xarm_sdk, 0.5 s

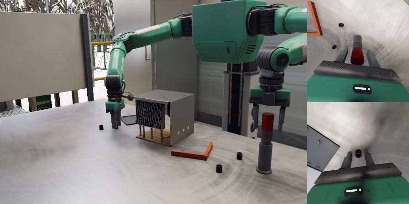R 639 -208 20, 0 1 -100, 87 50 0, 38. L 540 488 152, 0 0 -100, -33 94 0, 60. Camera 1343 864 438, -64 -73 -24, -75 67 -3
right.set_servo_cartesian([639.2, -208.2, 20.1, 179.9, -0.4, 120.0])
right.set_gripper_position(294)
left.set_servo_cartesian([540.1, 487.6, 152.2, -179.9, -0.3, -160.7])
left.set_gripper_position(465)

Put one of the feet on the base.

right.set_servo_cartesian([639.4, -208.2, 20.1, 179.9, -0.4, 120.0])
left.set_servo_cartesian([541.2, 486.6, 223.6, -180.0, -0.4, -160.8])
